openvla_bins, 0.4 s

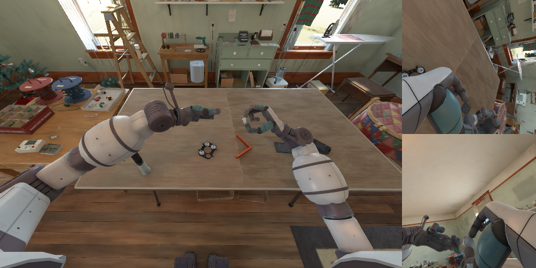R 190 -61 597, -98 14 15, -15 -99 -8, 11, tips 24 35 133, 27 77 135, 9 54 84. L 80 -91 563, 100 0 -1, -1 9 -100, 17, tips 24 -32 134, 25 -84 136, 9 -55 92. Base. Head 0 50. Camera 1493, 0 -64 -77

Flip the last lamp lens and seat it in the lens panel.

80 107 117 128 104 147 16 128 128 128 128 128 128 128 128 128 128 128 128 128 128 128 36 128 128 128 128 128 128 128 128 128 128 128 128 128 128
